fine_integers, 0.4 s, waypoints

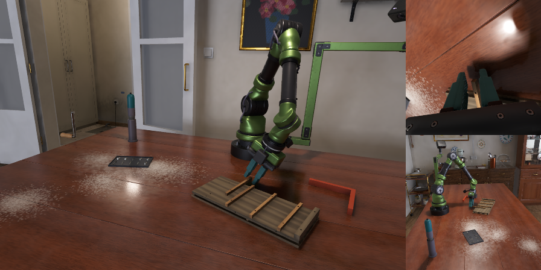R 287 47 29, -15 -38 -91, 34 85 -41, 24. Camera 1030 119 371, -91 -30 -27, -32 95 3
28692,4676,2853,-5714,-29451,6330,2365

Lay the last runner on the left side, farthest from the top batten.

29824,4025,3592,-5995,-30752,725,2365
